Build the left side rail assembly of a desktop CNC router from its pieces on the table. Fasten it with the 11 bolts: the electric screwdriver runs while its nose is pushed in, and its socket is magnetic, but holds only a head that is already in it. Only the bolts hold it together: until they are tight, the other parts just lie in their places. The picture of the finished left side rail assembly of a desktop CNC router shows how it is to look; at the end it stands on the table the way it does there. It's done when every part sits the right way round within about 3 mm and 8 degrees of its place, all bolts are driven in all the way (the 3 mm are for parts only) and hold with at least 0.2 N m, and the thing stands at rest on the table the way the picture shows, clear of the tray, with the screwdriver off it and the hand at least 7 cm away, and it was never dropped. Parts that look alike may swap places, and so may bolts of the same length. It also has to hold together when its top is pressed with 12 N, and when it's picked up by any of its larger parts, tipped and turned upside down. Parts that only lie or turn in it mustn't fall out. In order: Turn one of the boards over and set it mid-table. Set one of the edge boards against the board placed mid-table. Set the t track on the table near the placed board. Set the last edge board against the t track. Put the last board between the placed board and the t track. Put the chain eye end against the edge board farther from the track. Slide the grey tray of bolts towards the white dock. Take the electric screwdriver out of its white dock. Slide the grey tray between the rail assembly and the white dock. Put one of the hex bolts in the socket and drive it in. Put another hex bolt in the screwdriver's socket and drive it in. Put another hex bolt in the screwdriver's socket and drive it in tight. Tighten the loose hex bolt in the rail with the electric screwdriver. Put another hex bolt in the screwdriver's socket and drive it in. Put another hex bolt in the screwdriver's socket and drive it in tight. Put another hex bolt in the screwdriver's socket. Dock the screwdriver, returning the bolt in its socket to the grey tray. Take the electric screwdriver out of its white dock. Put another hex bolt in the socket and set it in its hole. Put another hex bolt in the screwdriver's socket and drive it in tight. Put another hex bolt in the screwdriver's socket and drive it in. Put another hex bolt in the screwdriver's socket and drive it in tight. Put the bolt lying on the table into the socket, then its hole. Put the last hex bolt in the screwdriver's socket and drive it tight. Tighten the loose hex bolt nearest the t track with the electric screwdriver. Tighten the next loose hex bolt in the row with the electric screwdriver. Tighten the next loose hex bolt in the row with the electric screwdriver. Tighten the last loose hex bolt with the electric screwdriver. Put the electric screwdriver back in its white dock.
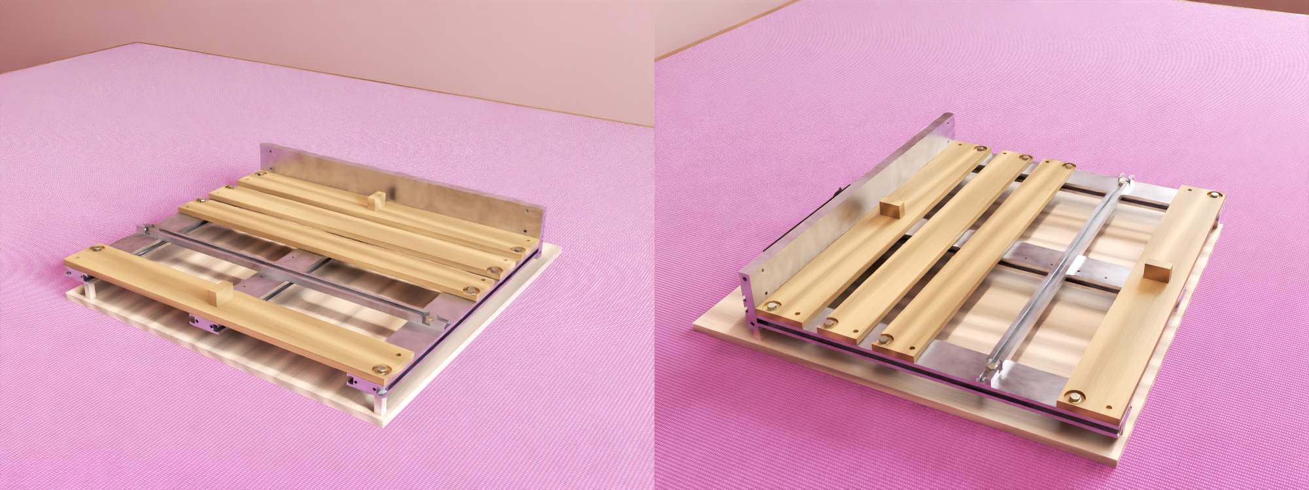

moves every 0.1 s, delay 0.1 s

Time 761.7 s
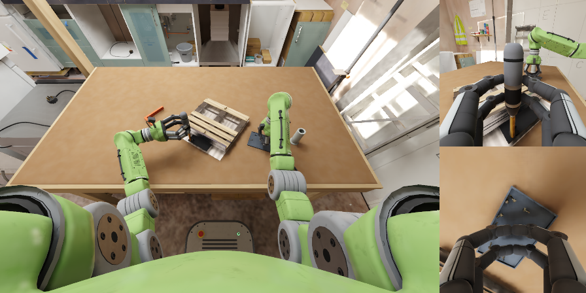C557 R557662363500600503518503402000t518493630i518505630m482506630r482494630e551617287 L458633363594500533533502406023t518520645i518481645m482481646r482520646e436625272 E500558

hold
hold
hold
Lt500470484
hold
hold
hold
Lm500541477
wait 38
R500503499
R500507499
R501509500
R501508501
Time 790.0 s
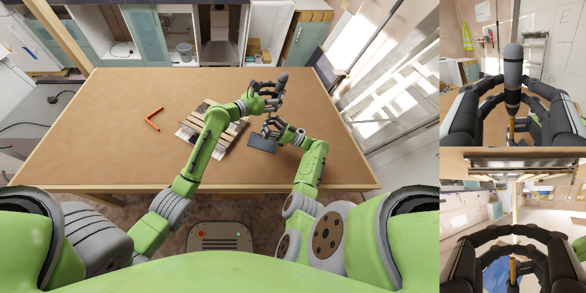C558 R550633367415489552447500415000t518493630i518506630m482507630r482493630e563626269 L549591364587501549549502413023t518520645i518481646m482481646r482520646e463617270 E500558

Rt500502499 Li501543473m501543474r501456473
Li501543473m501543474r501456473
Li501543473m501543474r501456473
Li501543473m501543474r501456473
Rr500503498 Li501543473m501543474r501456473
Li501543473m501543474r501456473
Li501543473m501543474r501456473
Li501543473m501543474r501456473
Li501543473m501543474r501456473
Li501543473m501543474r501456473
Li501543473m501543474r501456473
Li501543473m501543474r501456473
Li501543473m501543474r501456473
Li501543473m501543474r501456473
Li501543473m501543474r501456473
Li501543473m501543474r501456473
Li501543473m501543474r501456473
Li501543473m501543474r501456473
Li501543473m501543474r501456473
Li501543473m501543474r501456473
Li501543473m501543474r501456473
Li501543473m501543474r501456473
L499498499500501500500i501543473m501543474r501456473
L498496499500506500500i501543473m501543474r501456473
L498493500500512500500i501543473m501543474r501456473
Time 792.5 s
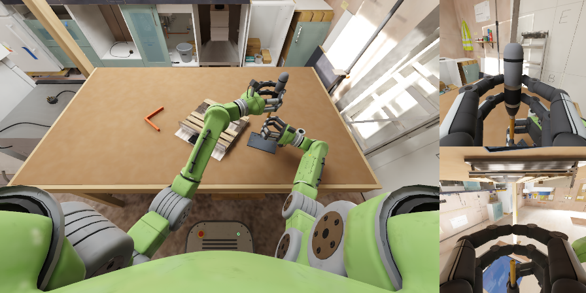C558 R550633367415489552447500415000t518493630i518506630m482507630r482493630e563626270 L549591364588501548548502412023t518520645i518481646m482481646r482520646e463617270 E500558

L498489502500519500500i501543473m501543474r501456473
L498486503500524499500i501543473m501543474r501456473
L497486503500522499500i501543473m501543474r501456473
L498489501500516500500i501543473m501543474r501456473
L499493499500509500500i501543473m501543474r501456473
